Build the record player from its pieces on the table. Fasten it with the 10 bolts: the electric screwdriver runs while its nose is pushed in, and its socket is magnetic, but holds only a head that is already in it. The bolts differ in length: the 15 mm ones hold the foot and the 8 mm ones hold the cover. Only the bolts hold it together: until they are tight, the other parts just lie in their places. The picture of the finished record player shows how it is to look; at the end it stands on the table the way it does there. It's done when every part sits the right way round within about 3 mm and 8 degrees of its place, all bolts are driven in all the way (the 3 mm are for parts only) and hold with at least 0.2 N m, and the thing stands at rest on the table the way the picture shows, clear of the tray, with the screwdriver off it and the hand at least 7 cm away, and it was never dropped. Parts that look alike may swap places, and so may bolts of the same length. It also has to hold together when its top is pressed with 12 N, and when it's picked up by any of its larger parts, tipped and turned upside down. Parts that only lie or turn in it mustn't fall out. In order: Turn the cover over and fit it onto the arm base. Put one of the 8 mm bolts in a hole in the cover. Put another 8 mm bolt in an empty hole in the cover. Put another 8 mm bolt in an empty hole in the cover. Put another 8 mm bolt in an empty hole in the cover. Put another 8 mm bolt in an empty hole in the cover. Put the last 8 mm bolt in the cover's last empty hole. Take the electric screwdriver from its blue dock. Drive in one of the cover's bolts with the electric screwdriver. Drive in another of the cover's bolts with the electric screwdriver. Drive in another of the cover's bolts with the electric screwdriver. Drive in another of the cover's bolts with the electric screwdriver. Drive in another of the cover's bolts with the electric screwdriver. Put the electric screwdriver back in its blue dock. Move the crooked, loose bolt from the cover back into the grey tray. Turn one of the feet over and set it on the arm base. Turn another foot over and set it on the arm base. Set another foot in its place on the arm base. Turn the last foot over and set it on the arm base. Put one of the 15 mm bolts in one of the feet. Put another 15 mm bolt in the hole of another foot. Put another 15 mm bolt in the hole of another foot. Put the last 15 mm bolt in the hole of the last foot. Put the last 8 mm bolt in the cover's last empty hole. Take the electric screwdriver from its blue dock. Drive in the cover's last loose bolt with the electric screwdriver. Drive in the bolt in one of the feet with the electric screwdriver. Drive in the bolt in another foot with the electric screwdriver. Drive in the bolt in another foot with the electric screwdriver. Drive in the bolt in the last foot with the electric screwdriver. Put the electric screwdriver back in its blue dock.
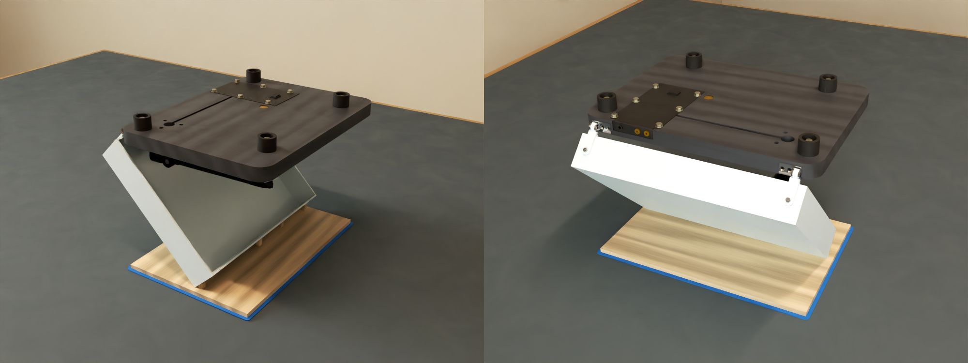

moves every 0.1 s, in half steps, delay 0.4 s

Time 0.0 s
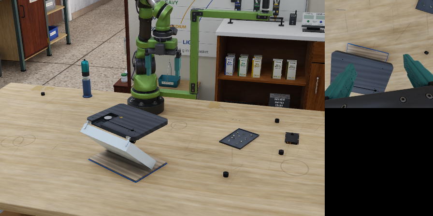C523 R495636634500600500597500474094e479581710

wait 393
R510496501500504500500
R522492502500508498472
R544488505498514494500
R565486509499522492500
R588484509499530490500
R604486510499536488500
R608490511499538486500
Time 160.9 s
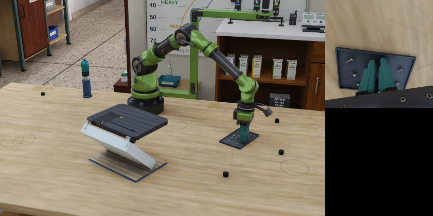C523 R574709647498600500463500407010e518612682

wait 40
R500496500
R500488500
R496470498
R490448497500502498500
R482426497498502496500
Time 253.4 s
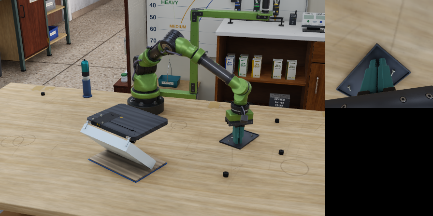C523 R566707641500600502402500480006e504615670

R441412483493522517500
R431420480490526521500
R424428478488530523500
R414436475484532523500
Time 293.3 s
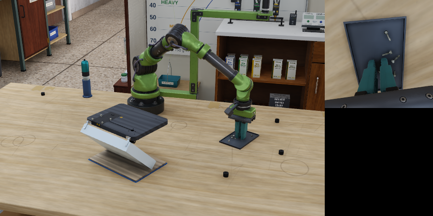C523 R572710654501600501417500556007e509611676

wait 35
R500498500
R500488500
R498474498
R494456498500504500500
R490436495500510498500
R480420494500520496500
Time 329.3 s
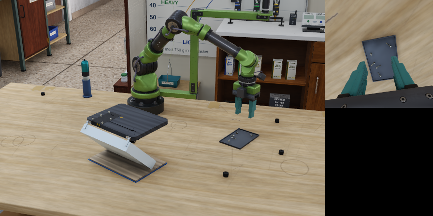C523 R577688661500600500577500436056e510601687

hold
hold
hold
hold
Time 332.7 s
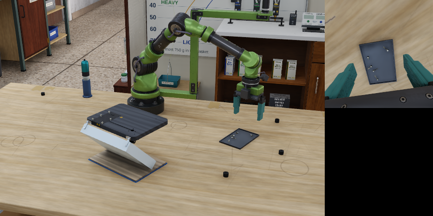C523 R578689660500600500578500437094e512603687

R474560498500504500460
R488544499500502500460
R496524498500500500460
R498508500500500500460
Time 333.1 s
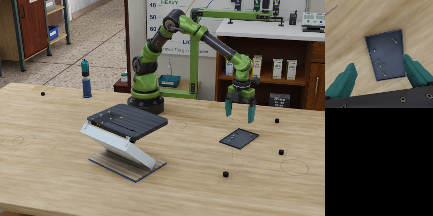C523 R569694660500600500575500434084e507599687

R500500500500500500460
R500500500500500500472
hold
R500500500
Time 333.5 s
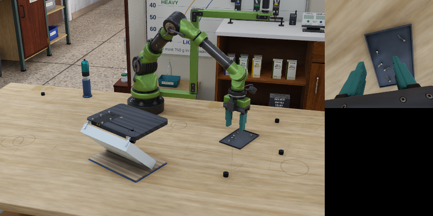C523 R567702660500600500574500433045e507601685

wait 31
R502502502
R507508509
R513516515
R520524522
R520528522
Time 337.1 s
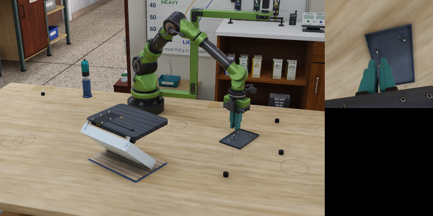C523 R567702660500600500574500433010e507601685

R515524515
R507518509
R504512504
hold
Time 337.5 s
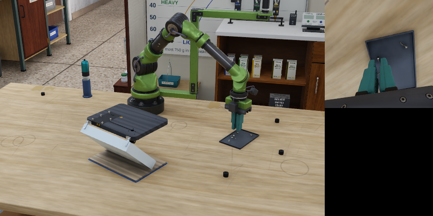C523 R569705663500600500574500433010e510603685

hold
R500502500500500500490
hold
R500500500
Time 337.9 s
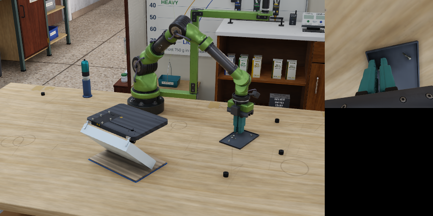C523 R572709665500600500574500433010e513605685

hold
hold
hold
hold
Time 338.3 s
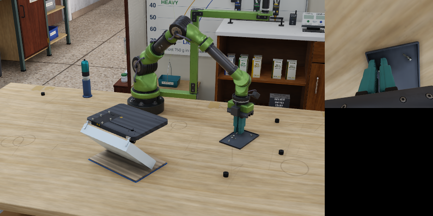C523 R572710665500600500574500433010e513605685

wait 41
R502494498
R502488494e494500494
R505494492
R505504492
R504510494
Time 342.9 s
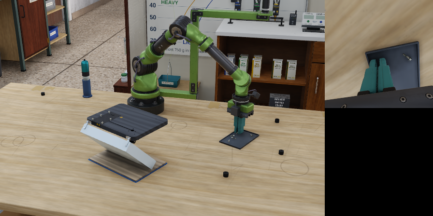C523 R572709665500600500574500433006e513605685

R502508498
R500504500
R500502500500500500514
R500502500500500500509
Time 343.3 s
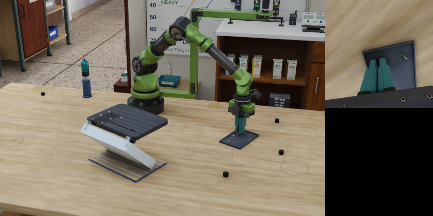C523 R573709664500600500574500433006e512606684

hold
hold
hold
R500500500
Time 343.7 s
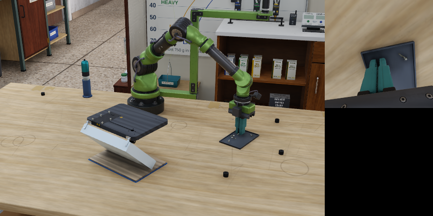C523 R573710664500600500574500433006e513607683

hold
hold
hold
hold
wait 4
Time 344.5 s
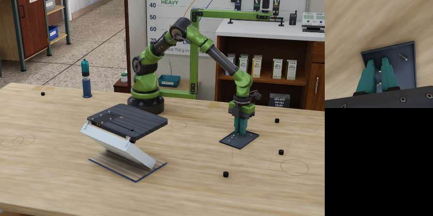C523 R573710664500600500574500433015e513607683

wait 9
R500500500500496500500
R500498502498490502500
R502498502498488502500
hold
hold
hold
hold
R500500500500500500485
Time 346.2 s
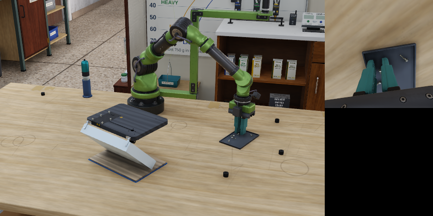C523 R573710664499600499578500438015e513606684

hold
hold
hold
hold
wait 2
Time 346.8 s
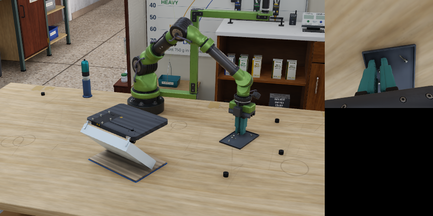C523 R573710664499600499579500438006e513607684

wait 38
R498496500
R498488500
R496474500
R494454498
R488436495498502498500
R481416490496508496500
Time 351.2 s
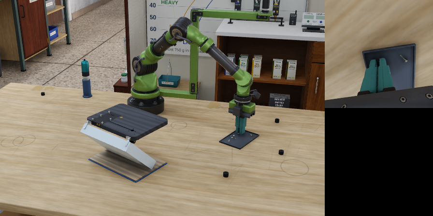C523 R573709664499600499579500438006e513606684

R471408486495512492500
R460408479493518487500
R450414476493522485500
R440422475491526481500
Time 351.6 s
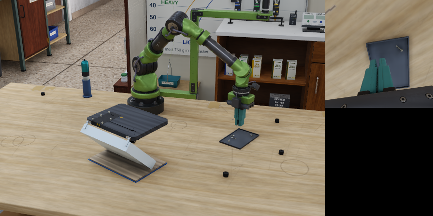C523 R571698663501600498578498437006e509601686

R432432473492528479500
R422440466492530477500
R417448461492530475500
R415454461492530471500
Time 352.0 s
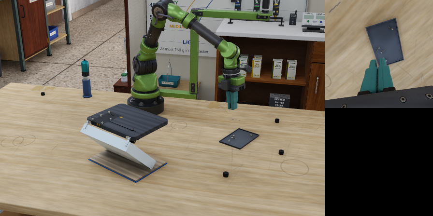C523 R561678659510599492567487427006e496589696

R415462461494532471500
R413468461496532470500
R411474463496530470500
R409476463499530468500
